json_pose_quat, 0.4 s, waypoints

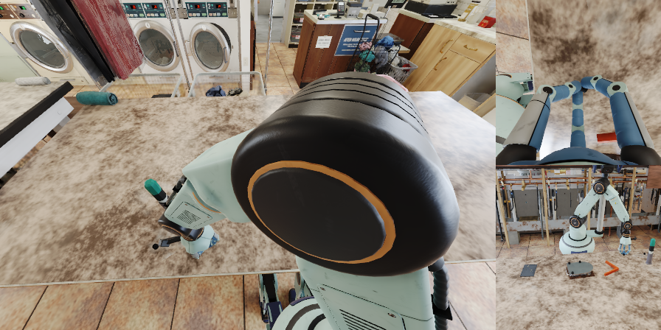R 198 349 24, -3 0 -100, 95 -30 -3, 5, tips 0 -3 144, 13 6 145, -12 6 145. Base. Camera 57 207 639, 62 -3 -78, -4 -100 0
{"arm": {"position": [0.198, 0.349, 0.024], "rotation": [0.008, -0.806, -0.592, 0.014], "gripper": 0.005, "thumb": [0.000, -0.003, 0.144], "index": [0.013, 0.006, 0.145], "middle": [-0.012, 0.006, 0.145]}, "base": [0.000, 0.000, 0.000]}

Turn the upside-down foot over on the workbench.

{"arm": {"position": [0.197, 0.350, 0.023], "rotation": [-0.085, -0.801, -0.590, -0.059], "gripper": 0.000, "thumb": [0.000, -0.002, 0.144], "index": [0.006, 0.005, 0.142], "middle": [-0.005, 0.005, 0.142]}}
